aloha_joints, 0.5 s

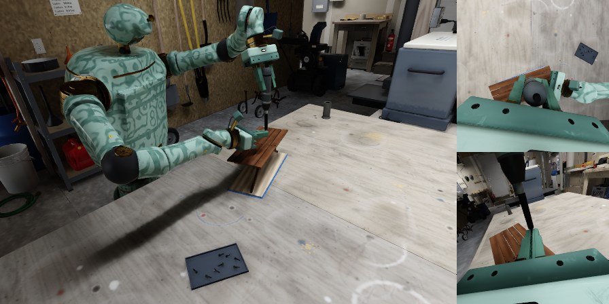R joints 80 37 -89 103 -7 -20 -91, 607 6 190, 63 76 -16, 77 -64 1, 2. L joints 111 11 -69 69 119 -112 55, 618 10 360, 31 -26 -92, -64 -77 0, 31. Torso joints 252. Base. Camera 782 -847 601, -30 82 -48, 95 31 -6
[1.931, 0.194, -1.198, 1.212, 2.081, -1.963, 0.964, 0.28, 1.391, 0.637, -1.550, 1.798, -0.113, -0.353, -1.580, 0.02, 0.252, 0.000, 0.000, 0.000]

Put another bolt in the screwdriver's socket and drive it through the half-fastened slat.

[1.930, 0.196, -1.200, 1.226, 2.077, -1.958, 0.972, 0.00, 1.389, 0.638, -1.546, 1.800, -0.117, -0.351, -1.580, 0.00, 0.252, 0.000, 0.000, 0.000]
